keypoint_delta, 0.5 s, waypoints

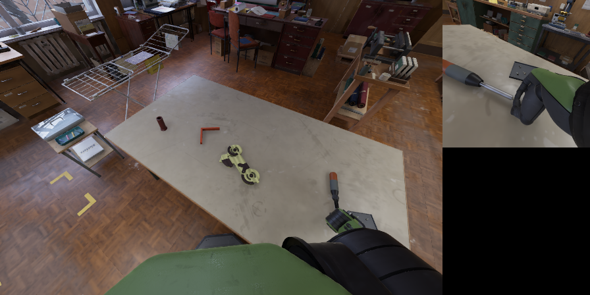R 545 760 151, 8 93 35, 96 2 -27, 0, tips 18 41 106, 19 53 108, 7 44 64, -10 42 57. Base. Head -5 54. Camera 1531, 0 81 59, 100 0 0

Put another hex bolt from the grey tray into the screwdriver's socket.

R502500504500500500500500500t501503499i501497497m500500500r500500500 B500500500
